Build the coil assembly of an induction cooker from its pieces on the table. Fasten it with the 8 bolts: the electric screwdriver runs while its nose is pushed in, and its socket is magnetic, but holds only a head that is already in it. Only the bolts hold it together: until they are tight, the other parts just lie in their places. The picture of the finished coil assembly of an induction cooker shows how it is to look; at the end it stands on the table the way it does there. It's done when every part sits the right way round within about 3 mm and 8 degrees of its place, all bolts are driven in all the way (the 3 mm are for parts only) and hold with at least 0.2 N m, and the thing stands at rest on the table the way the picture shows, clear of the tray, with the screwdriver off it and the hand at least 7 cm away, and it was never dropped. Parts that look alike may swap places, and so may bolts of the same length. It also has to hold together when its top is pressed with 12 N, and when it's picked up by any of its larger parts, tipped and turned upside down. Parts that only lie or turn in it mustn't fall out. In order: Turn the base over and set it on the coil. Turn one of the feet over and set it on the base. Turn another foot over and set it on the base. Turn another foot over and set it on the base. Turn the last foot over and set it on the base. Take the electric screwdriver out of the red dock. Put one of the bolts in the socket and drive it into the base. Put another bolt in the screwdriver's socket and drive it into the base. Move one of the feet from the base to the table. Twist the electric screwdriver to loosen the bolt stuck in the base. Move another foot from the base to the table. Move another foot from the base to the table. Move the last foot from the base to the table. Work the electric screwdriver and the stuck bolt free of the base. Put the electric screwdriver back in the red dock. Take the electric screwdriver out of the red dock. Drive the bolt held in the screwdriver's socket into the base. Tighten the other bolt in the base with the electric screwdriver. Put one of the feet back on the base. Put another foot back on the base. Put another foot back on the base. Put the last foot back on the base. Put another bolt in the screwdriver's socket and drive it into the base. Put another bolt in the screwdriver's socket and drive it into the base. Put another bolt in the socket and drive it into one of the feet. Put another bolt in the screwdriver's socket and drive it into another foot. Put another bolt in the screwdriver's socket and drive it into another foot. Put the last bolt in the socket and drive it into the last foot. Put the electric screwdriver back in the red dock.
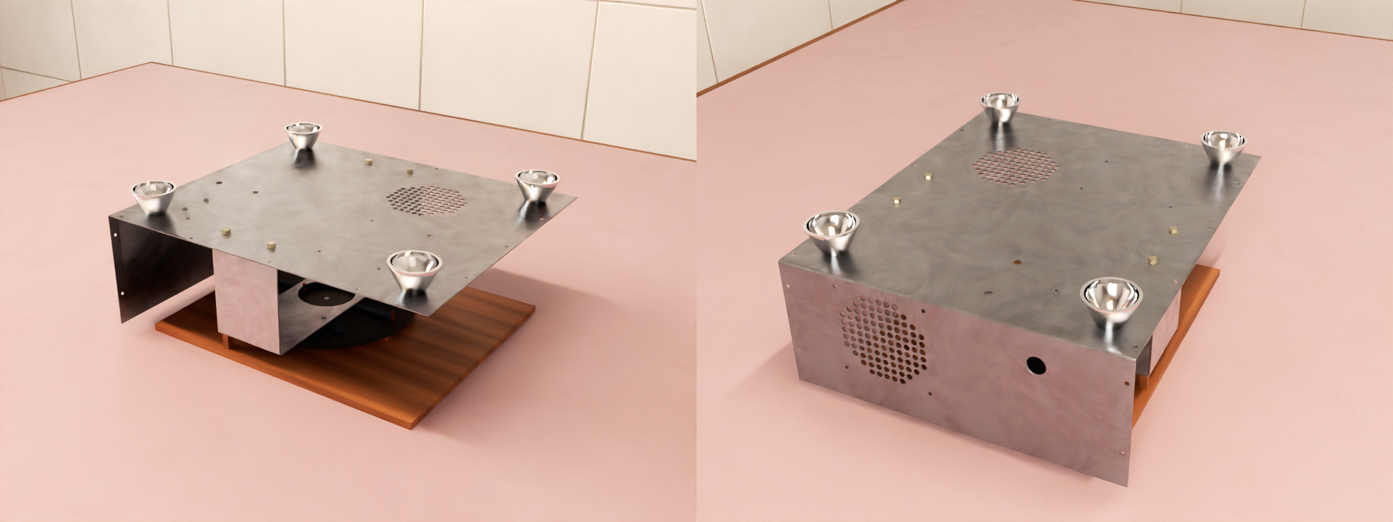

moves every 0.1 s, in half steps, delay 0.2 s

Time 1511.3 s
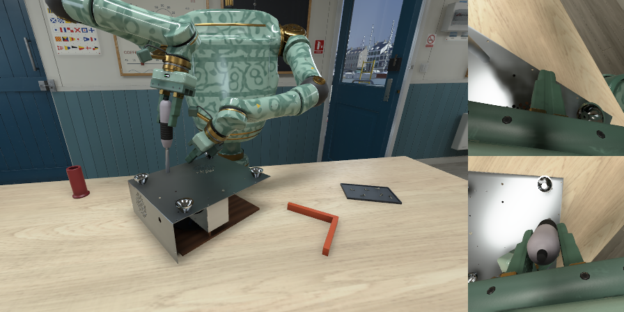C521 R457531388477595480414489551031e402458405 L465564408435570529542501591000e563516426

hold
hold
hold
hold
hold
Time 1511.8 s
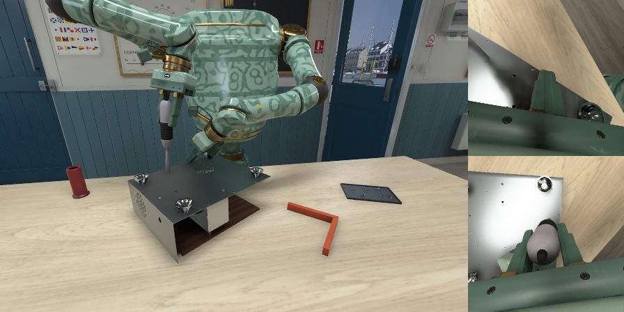C521 R457531388476595480414489551031e402458405 L465564408435570529542501591000e563516426

hold
hold
hold
hold
hold
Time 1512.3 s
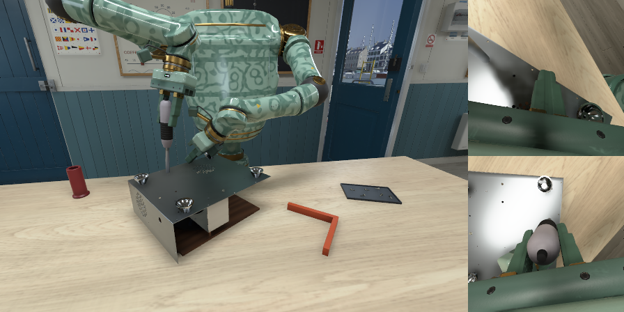C521 R457531388476595480414489551031e402458405 L465564408435570529542501591000e563516426

hold
hold
hold
hold
hold
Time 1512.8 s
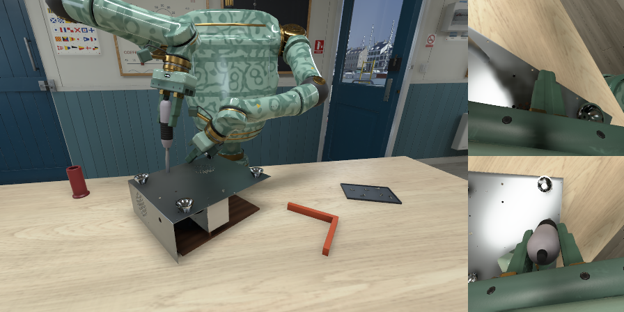C521 R457531388476595480414489551031e402458404 L465564408435570529542501591000e563516426

hold
hold
hold
hold
hold
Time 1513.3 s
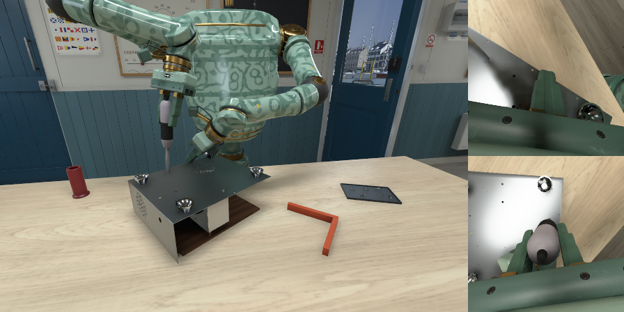C521 R457531388476595480414489551031e402458405 L465564408435570529542501591000e563516426

hold
hold
hold
hold
hold
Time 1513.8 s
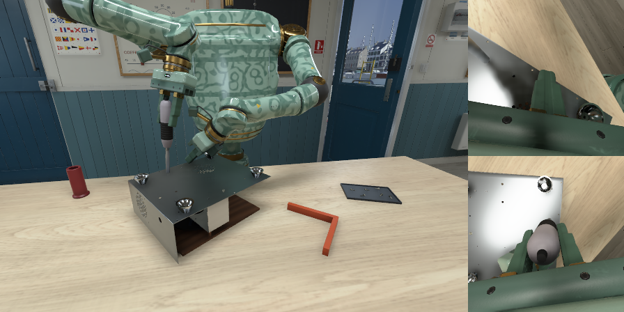C521 R457531388477595480414489551031e402458405 L465564408435570529542501591000e563516426

hold
hold
hold
R515514486502498508500
R518514487
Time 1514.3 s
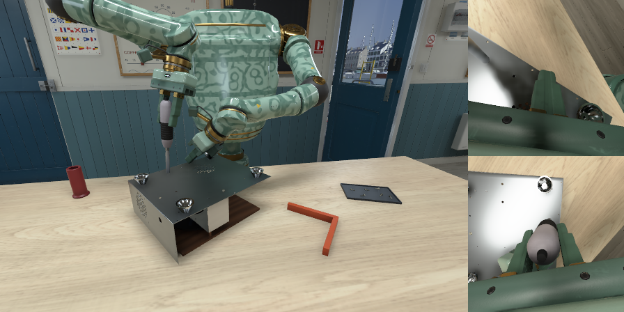C521 R457531388476595480414489551031e402458404 L465564408435570529542501591000e563516426

R518514487501496509500
R518514487
R520514486501496509500
hold
hold
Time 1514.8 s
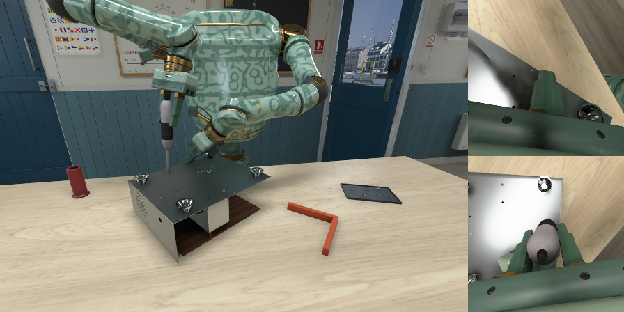C521 R458531389476595479415489551031e403458404 L465564408435570529542501591000e563516426

hold
hold
R518514487
hold
hold
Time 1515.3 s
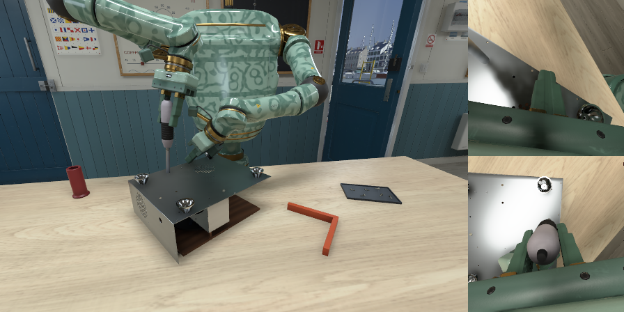C521 R458531388475595479415489551031e404458404 L465564407435570529542501591000e563516426

hold
hold
hold
hold
hold
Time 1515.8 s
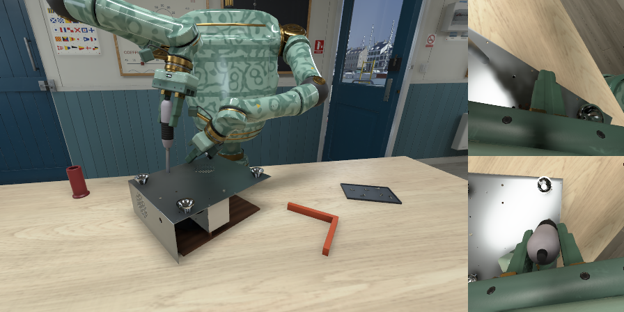C521 R458531388475595479415489551031e404458404 L465564407435570529542501591000e563516426

hold
hold
hold
hold
hold
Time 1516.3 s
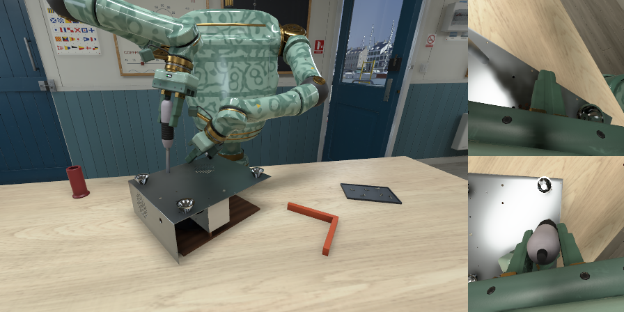C521 R458531388475594479415489551031e404457404 L465564407435570529542501591000e563516426

hold
hold
hold
hold
hold
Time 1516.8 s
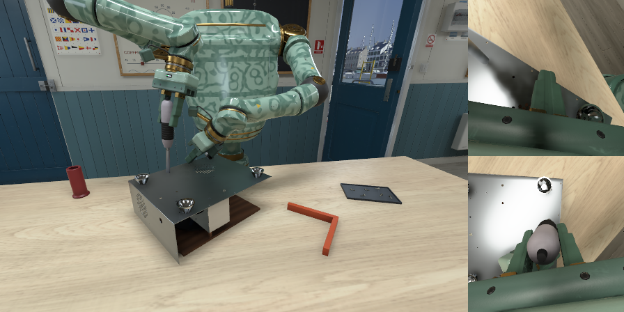C521 R458531388475594479415489551031e404457404 L465564407435570529542501591000e563516426

hold
hold
hold
hold
hold
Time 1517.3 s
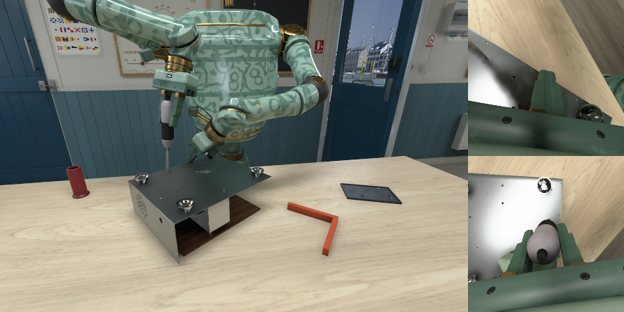C521 R458531388475594478415489551031e404457404 L465564407435570529542501591000e563516426

hold
hold
hold
hold
hold
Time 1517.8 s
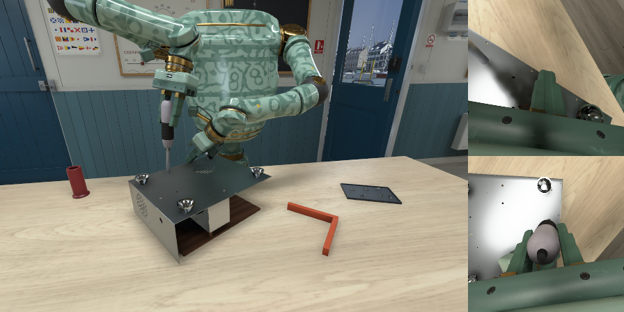C521 R458531388475594478415489551031e404457404 L465564407435570529542501591000e563516426

hold
hold
hold
hold
hold
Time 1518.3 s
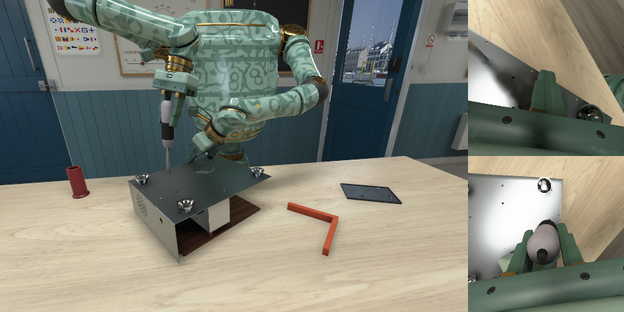C521 R458531388475594478415489551031e404457404 L465564407435570529542501591000e563516426

hold
hold
hold
hold
hold
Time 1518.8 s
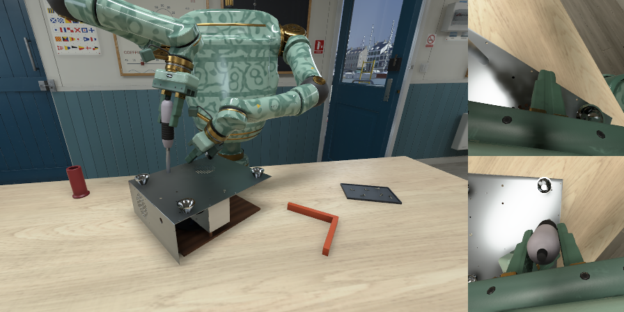C521 R458531388475594478415489551031e404457404 L465564407435570529542501591000e563516426

hold
hold
hold
hold
hold
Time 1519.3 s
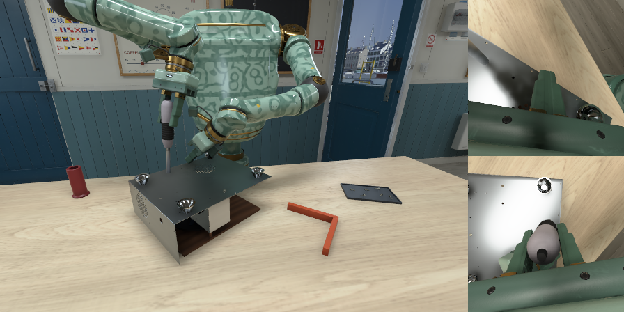C521 R458531388475594478415489551031e404457404 L465564407435570529542501591000e563516426

hold
hold
hold
hold
hold
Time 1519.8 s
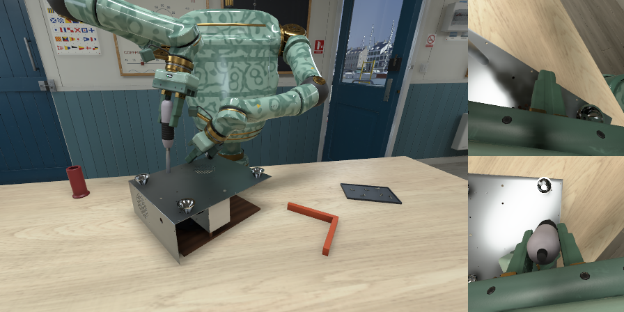C521 R458531388475594478415489551031e404457404 L465564407435570529542501591000e563516426

hold
hold
hold
hold
hold
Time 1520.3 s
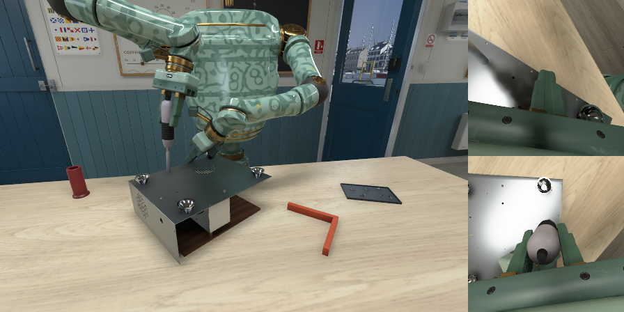C521 R458531388475594478415489551031e404457404 L465564407435570529542501591000e563516426

hold
hold
hold
hold
hold
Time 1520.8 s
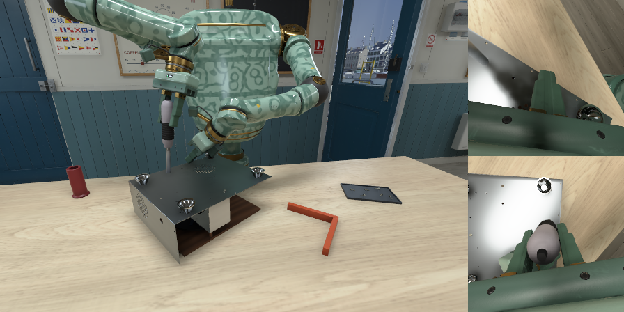C521 R458531388475594478415489551031e404457404 L465564407435570529542501591000e563516426

hold
hold
hold
hold
hold
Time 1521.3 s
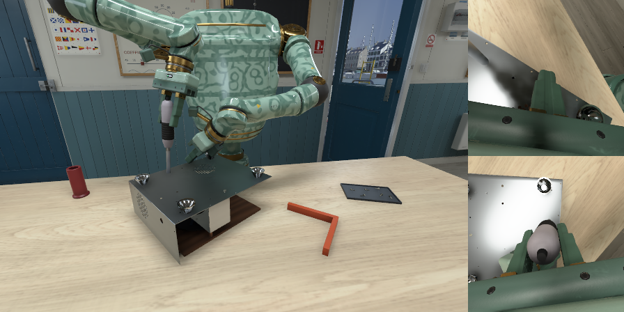C521 R458531388475594478415489551031e404457404 L465564407435570529542501591000e563516426

hold
hold
hold
hold
hold
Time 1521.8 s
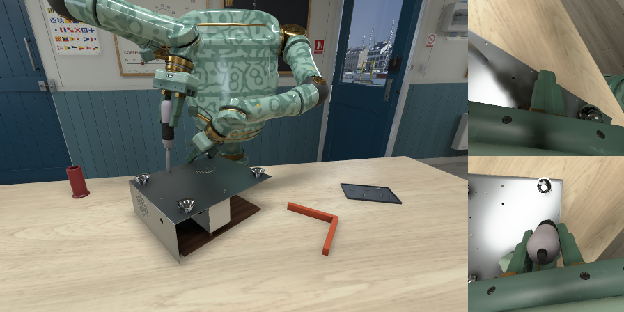C521 R458531388475594478415489551032e404457404 L465564407435570529542501591000e563516426

hold
hold
hold
hold
hold
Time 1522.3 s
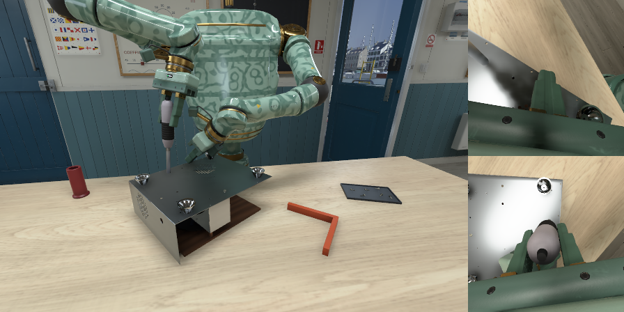C521 R458531388475594478415489551032e404457404 L465564407435570529542501591000e563516426

hold
hold
hold
hold
hold
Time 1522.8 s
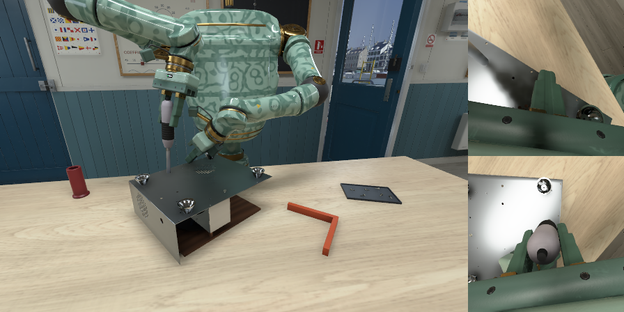C521 R458531388475594478415489551032e404457404 L465564407435570529542501591000e563516426

hold
hold
hold
hold
hold
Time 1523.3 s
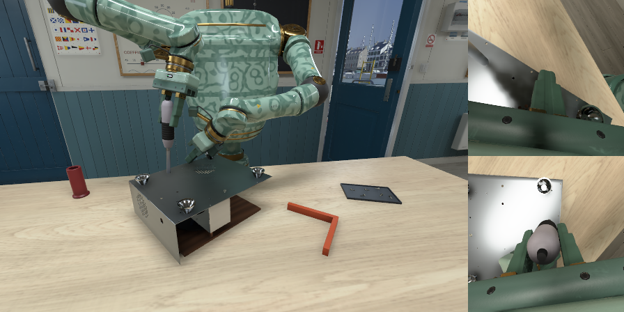C521 R458531388475594478415489551032e404457404 L465564407435570529542501591000e563516426

hold
hold
hold
hold
hold
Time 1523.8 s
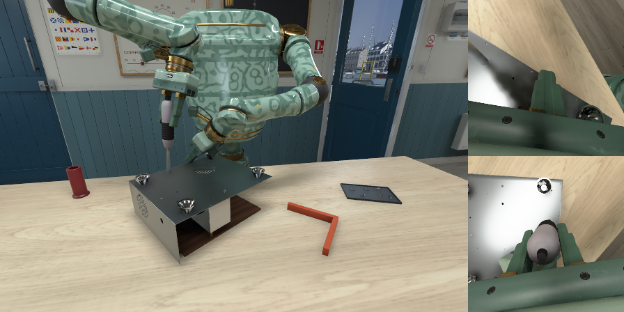C521 R458531388475594478415489551032e404457404 L465564407435570529542501591000e563516426

hold
hold
hold
hold
hold
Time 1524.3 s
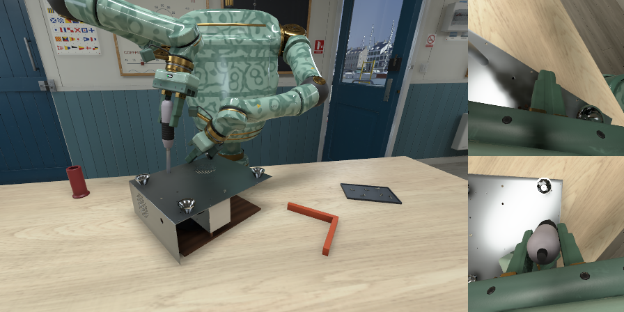C521 R458531388475594478415489551032e404457404 L465564407435570529542501591000e563516426

hold
hold
hold
hold
hold
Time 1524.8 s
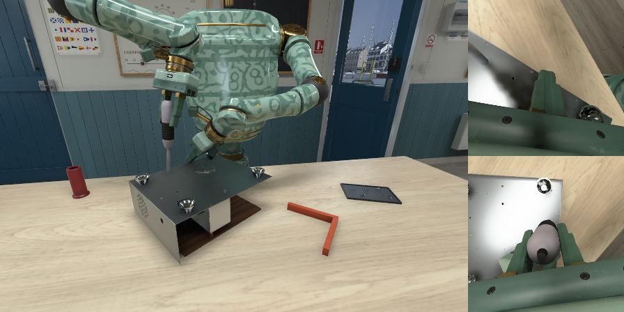C521 R458531388475594478415489551032e404457404 L465564407435570529542501591000e563516426

hold
hold
hold
hold
hold
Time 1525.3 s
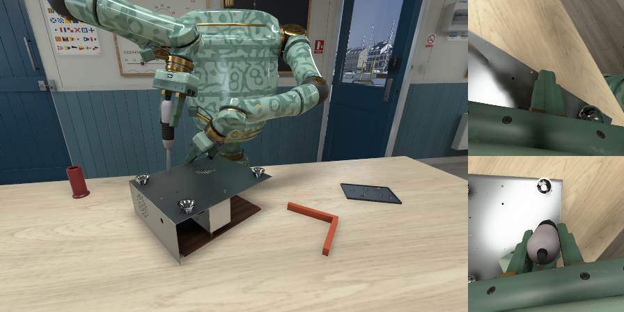C521 R458531388475594478415489551032e404457404 L465564407435570529542501591000e563516426

hold
hold
hold
hold
hold
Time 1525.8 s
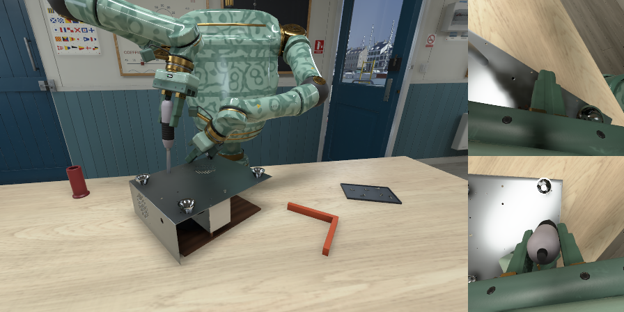C521 R458531388475594478415489551032e404457404 L465564407435570529542501591000e563516426

hold
hold
hold
hold
hold
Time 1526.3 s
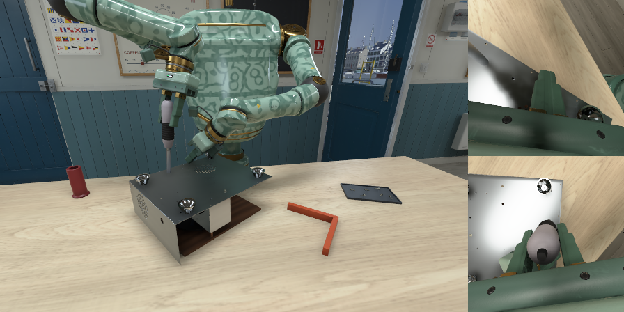C521 R458531388475594478415489551032e404457404 L465564407435570529542501591000e563516426

hold
hold
hold
hold
hold
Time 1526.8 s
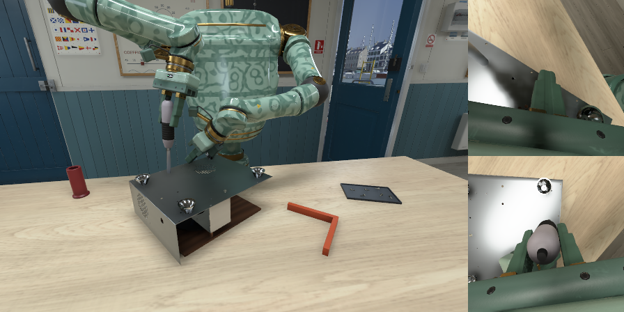C521 R458531388475594478415489551032e404457404 L465564407435570529542501591000e563516426

hold
hold
hold
hold
hold
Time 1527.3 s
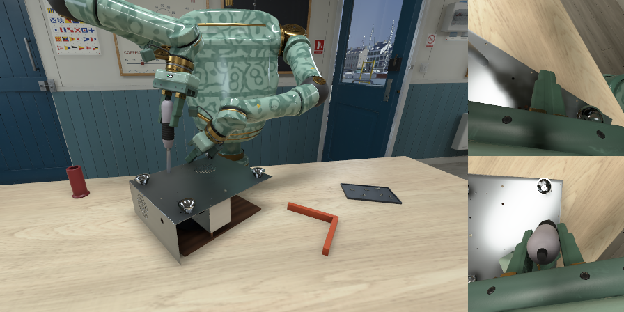C521 R458531388475594478415489551032e404457404 L465564407435570529542501591000e563516426

hold
hold
hold
hold
hold
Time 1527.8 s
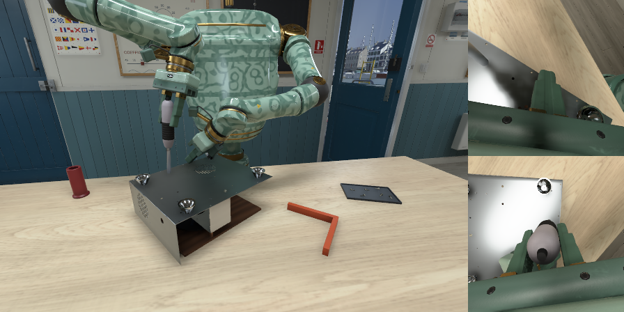C521 R458531388475594478415489551032e404457404 L465564407435570529542501591000e563516426

hold
hold
hold
hold
hold
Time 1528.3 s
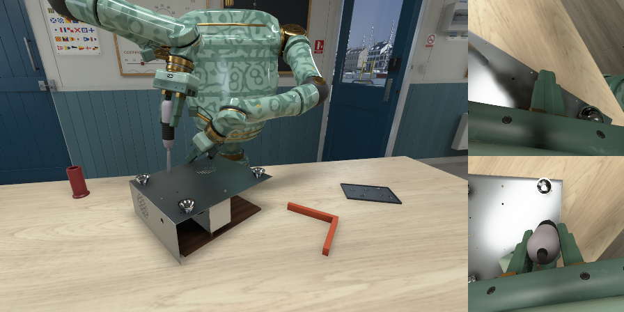C521 R458531388475594478415489551032e404457404 L465564407435570529542501591000e563516426

hold
hold
hold
hold
hold
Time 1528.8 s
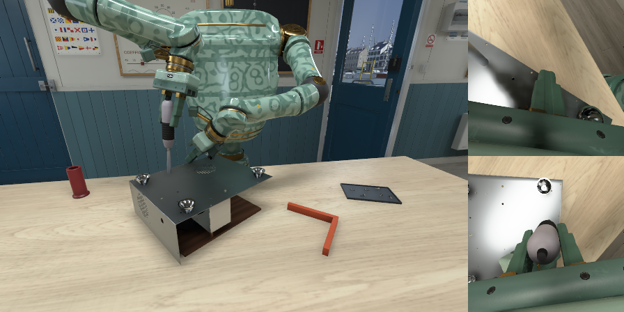C521 R458531388475594478415489551032e404457404 L465564407435570529542501591000e563516426

hold
hold
hold
hold
hold
